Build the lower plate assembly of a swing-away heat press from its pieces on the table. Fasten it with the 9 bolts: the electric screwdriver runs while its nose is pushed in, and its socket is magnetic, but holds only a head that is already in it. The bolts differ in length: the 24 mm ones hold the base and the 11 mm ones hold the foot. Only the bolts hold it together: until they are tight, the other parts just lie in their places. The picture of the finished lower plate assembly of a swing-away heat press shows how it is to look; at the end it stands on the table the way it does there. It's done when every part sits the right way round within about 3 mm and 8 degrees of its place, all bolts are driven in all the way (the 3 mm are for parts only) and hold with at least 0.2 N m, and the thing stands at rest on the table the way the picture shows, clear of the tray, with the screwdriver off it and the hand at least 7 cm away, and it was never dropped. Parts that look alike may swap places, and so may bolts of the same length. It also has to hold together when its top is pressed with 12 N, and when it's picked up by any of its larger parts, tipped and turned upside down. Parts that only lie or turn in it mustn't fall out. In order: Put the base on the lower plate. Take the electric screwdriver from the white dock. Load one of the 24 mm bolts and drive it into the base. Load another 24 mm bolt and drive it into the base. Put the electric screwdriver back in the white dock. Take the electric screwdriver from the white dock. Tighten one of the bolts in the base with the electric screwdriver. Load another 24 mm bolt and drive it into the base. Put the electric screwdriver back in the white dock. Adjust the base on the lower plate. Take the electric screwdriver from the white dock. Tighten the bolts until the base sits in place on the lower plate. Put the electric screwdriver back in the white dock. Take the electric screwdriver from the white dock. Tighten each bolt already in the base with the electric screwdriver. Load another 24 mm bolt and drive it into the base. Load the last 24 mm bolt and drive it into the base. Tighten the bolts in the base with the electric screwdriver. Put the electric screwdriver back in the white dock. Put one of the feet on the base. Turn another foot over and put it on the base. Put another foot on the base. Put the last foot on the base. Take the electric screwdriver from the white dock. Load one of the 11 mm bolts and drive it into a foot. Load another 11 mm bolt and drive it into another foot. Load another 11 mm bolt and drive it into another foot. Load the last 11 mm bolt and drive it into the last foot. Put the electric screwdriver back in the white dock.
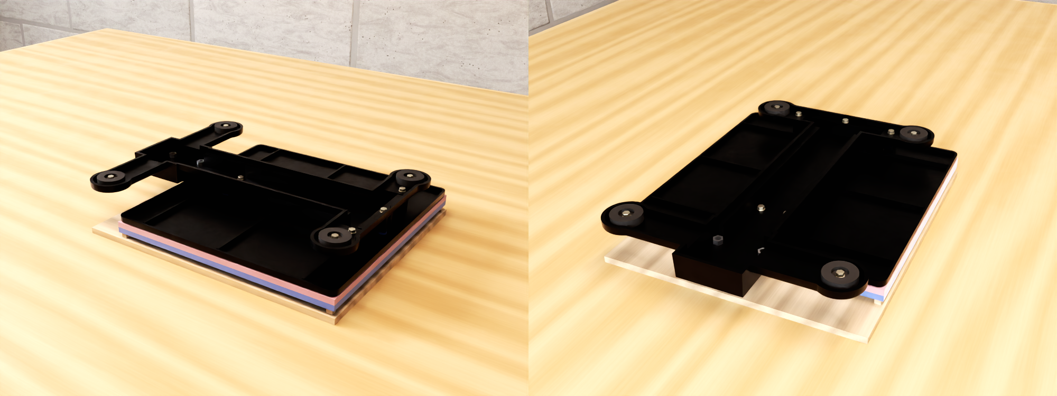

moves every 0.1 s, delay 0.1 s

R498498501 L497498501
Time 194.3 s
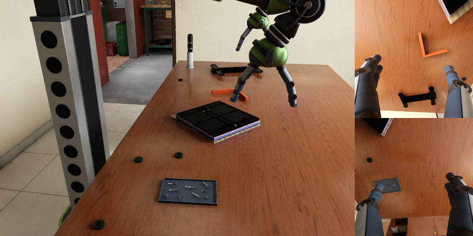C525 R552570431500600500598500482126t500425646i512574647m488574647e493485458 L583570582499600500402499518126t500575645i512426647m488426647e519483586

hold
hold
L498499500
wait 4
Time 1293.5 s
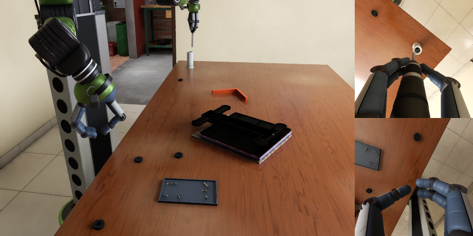C525 R449584409496600497405495468009t500486630i512513631m488513631e407526486 L518565709495600497468501595019t500519644i512485646m488480646e486514618

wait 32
L498498500
L497498502
L495497504
L493497506
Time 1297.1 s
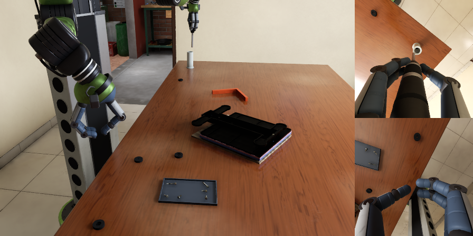C525 R449584409496600497405495468009t500486630i512513631m488513631e407526486 L518565710495600497467501595019t500519644i512485646m488480646e486514619

L492497507
L492498507
L493498506
hold
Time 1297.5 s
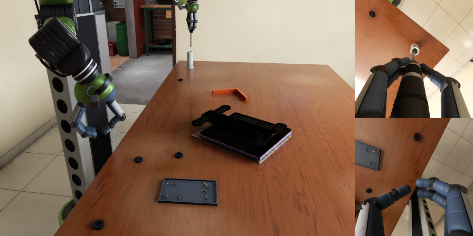C525 R449584409496600497405495468009t500486630i512513631m488513631e407526486 L516565712496600497468501595019t500519644i512485646m488480646e486514620

hold
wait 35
L499499499
L499501499
L499504499
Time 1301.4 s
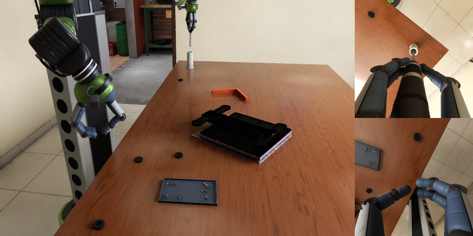C525 R449584409496600497405495468009t500486630i512513631m488513631e407526486 L515565713495600497467501595019t500519644i512485646m488480646e486514620

L499508499
L499512499
L499517500
L499522499
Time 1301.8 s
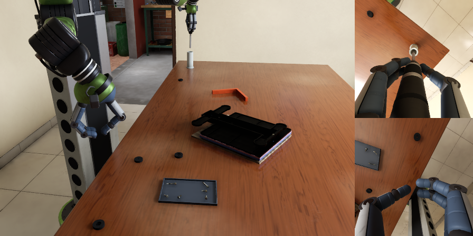C525 R449584409496600497405495468009t500486630i512513631m488513631e407526486 L515568712495600497468501595019t500519644i512485646m488480646e486514620

L499525499
L499529499
L499531499
L499533499
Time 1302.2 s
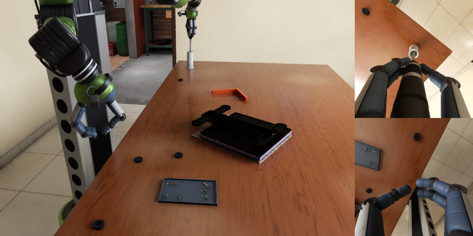C525 R449584409496600497405495468009t500486630i512513631m488513631e407526486 L515577712495600497468502595019t500519644i512485646m488480646e486513621

L498533499
L498530499
L498525499
L499518499
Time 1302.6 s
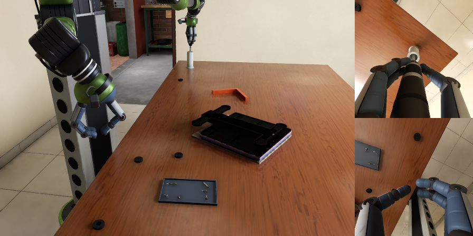C525 R449584409496600497405495468009t500486630i512513631m488513631e407526486 L515586712495600497468502595019t500519644i512485646m488480646e486513622

L499511500
hold
hold
L499499499
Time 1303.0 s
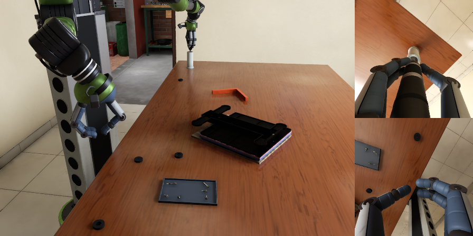C525 R449584409496600497405495468009t500486630i512513631m488513631e407526486 L515591713495600497468501595019t500519644i512485646m488480646e487512623

hold
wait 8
L499499500
L499500500
L499502500
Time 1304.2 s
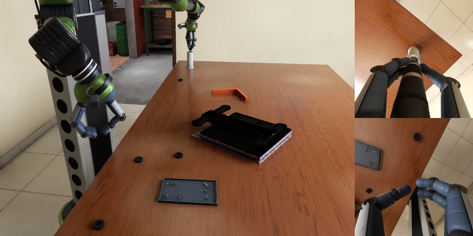C525 R449584409496600497405495468009t500486630i512513631m488513631e407526486 L515592712495600497468501595019t500519644i512485646m488480646e487512623

L499503499
L499503499
L499503499
L499503500
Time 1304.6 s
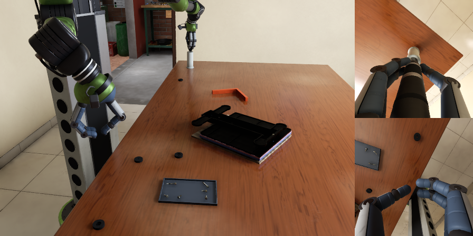C525 R449584409496600497405495468009t500486630i512513631m488513631e407526486 L515593712495600497467501595019t500519644i512485646m488480646e487511623

L499504500
L499504500
L499503499
L499503499
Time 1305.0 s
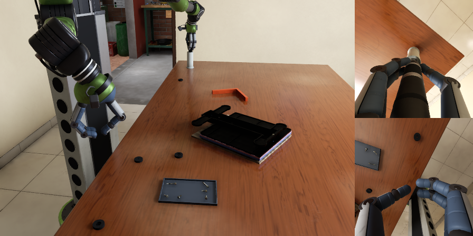C525 R449584409496600497405495468009t500486630i512513631m488513631e407526486 L515595712495600497468501595019t500519644i512485646m488480646e488511624

L499503499
L499503500
L499503500
L499504500
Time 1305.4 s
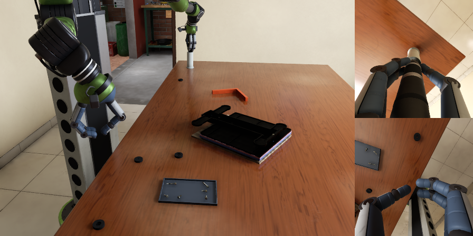C525 R449584409496600497405495468009t500486630i512513631m488513631e407526486 L515596712495600497468501595019t500519644i512485646m488480646e488511625

L500498500
L500496500
hold
hold
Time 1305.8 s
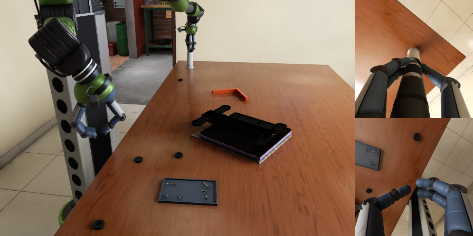C525 R449584409496600497405495468009t500486630i512513631m488513631e407526486 L515597712495600497468501595019t500519644i512485646m488480646e488510625

hold
hold
hold
hold
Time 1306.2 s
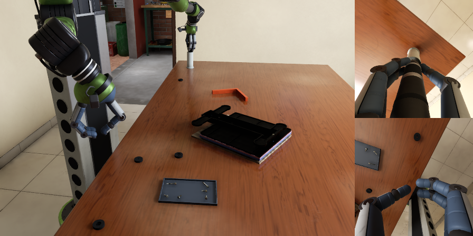C525 R449584409496600497405495468009t500486630i512513631m488513631e407526486 L515596712495600497468501595019t500519644i512485646m488480646e488511625

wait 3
L500499500t500479490i500513495m500520492
Lt500495498i500503499m500505499
Lt500501500i500499500m500499500
Lt500502500i500498500m500498500
hold
hold
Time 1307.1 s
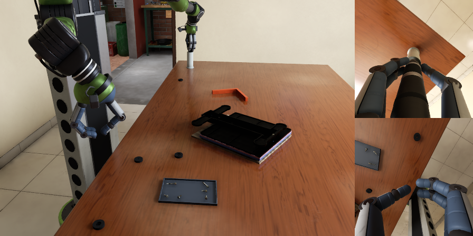C525 R449584409496600497405495468009t500486630i512513631m488513631e407526486 L515596712495600497468501595026t500522645i512481647m488477647e488510625

Lt500505500i500493500m500495500
L499499499t500508500i500490499m500493499
Li500489499m500493499
Lt500503501i500495500m500498500
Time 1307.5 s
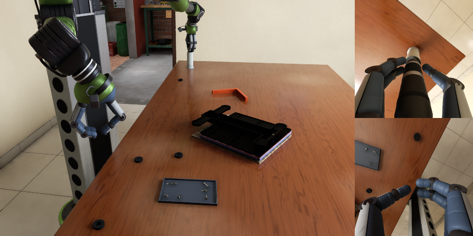C525 R449584409496600497405495468009t500486630i512513631m488513631e407526486 L515596713496600497468501595039t500529645i512473646m488472646e488510625

Lt500506501i500494501m500495501
Lt500508501i500493501m500493501
Lt500507500i500494500m500494500
hold
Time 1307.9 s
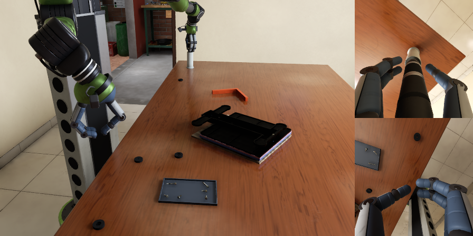C525 R449584409496600497405495468009t500486630i512513631m488513631e407526486 L515596712495600497468501595053t500536646i512466647m488466647e488510625

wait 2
L499498499t500502500i500497500m500497500
L499496499
L499492499t500505500i500494500m500494500
L499485499t500508500i500492500m500492500
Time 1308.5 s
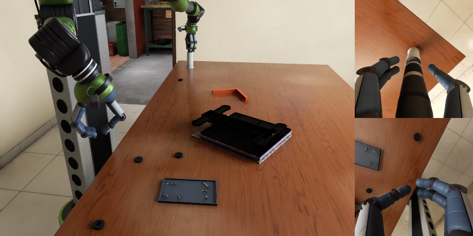C525 R449584409496600497405495468009t500486630i512513631m488513631e407526486 L515596712495600497468501595059t500539646i512462646m488462646e488511625

L499477500t500505500i500495500m500495500
L499466500t500510500i500490500m500490500
L498456500t500505500i500495500m500495500
L499447500t500511500i500489500m500489500
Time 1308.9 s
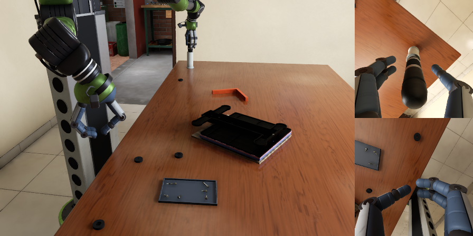C525 R449584409496600497405495468009t500486630i512513631m488513631e407526486 L515589712495600497468501595077t500548646i512453647m488453647e487512622

L499442499t500505500i500495500m500495500
L499442499t500511500i500489500m500488500
L499445499t500505500i500495500m500495500
L499455499t500509500i500491500m500492500
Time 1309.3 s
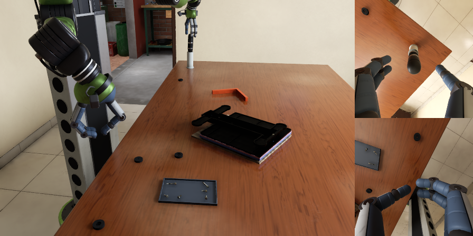C525 R449584409496600497405495468009t500486630i512513631m488513631e407526486 L515569712496600498467501595099t500559646i512442647m488442647e485514620

L499467499m500495500
hold
L499490500
hold
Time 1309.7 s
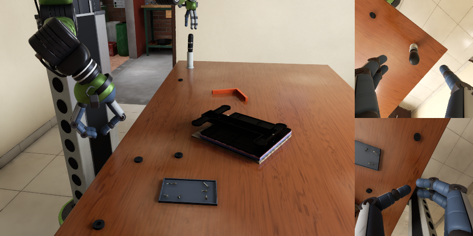C525 R449584409496600497405495468009t500486630i512513631m488513631e407526486 L515562712496600497468501595110t500564646i512437647m488437647e486514620

hold
hold
hold
hold
L499499499
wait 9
Lt500499500i500502500m500501500
L499500499t500496500i500503500m500502500
L499502499t500488502i500509502m500509502
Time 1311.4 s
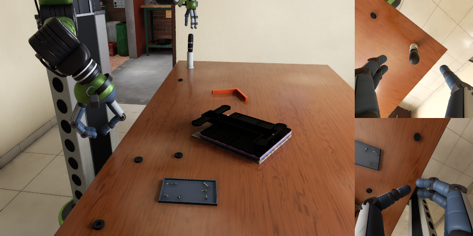C525 R449584409496600497405495468009t500486630i512513631m488513631e407526486 L515561712496600497467501595109t500564646i512438647m488438647e486513620

L500505499501500499500t500477502i500517502m500518502
L500508499502500498500t500469500i500524501m500525501
L500509499502500497500t500472497i500523499m500523499
L500510499t500478494i500520497m500519497
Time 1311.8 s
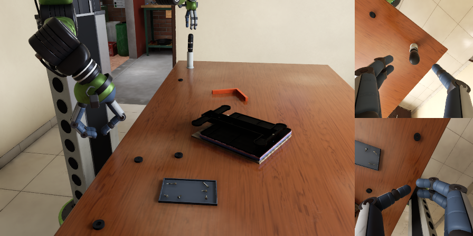C525 R449584409496600497405495468009t500486630i512513631m488513631e407526486 L516563712497600498467501595062t500537647i512458649m488458649e485514619

L499509499501500498500t500493497i500507498m500507498
L499507498501500498500t500513501i500491500m500491500
L499504499t500528502i500479500m500479500
Lt500527501i500480500m500479500
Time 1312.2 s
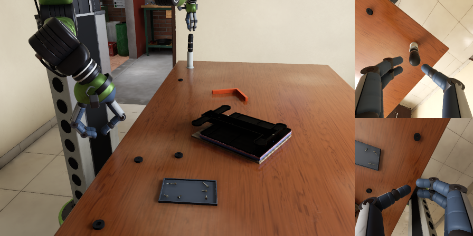C525 R449584409496600497405495468009t500486630i512513631m488513631e407526486 L516566712499600499468500595051t500532645i512464647m488464647e485515618

Li500487499m500487499
hold
hold
hold
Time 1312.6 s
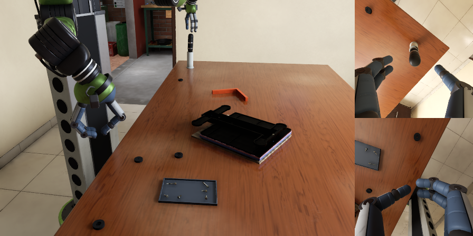C525 R449584409496600497405495468009t500486630i512513631m488513631e407526486 L516566712499600500468500595089t500554645i512447646m488447646e484515618

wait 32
L499500499
L500502500
L500505501499500500500
L500508502498500501500
L500514503t500497500i500502500m500502500
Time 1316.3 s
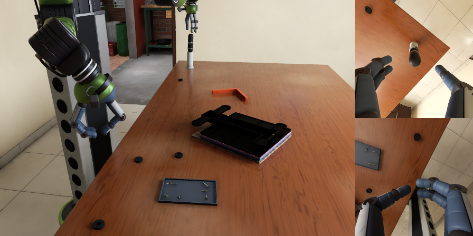C525 R449584409496600497405495468009t500486630i512513631m488513631e407526486 L516568712499600499468501595089t500554645i512447646m488447646e485514619

L500521503498500501500t500493500i500505500m500505500
L500527502498500501500t500485500i500512500m500511500
L500531500t500474497i500521499m500521499
L499534499t500475496i500521498m500521498
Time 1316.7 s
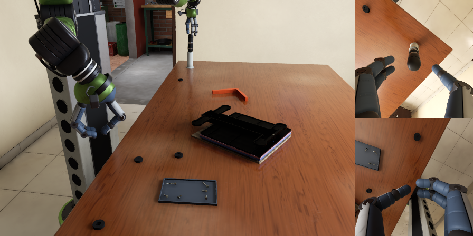C525 R449584409496600497405495468009t500486630i512513631m488513631e407526486 L516575713498600496467503595063t500539645i512459646m488458646e486513621

L499537498t500506500i500497500m500498500
L499536498t500514502i500492501m500492501
L499534498
L498528498t500504501i500498500m500498500
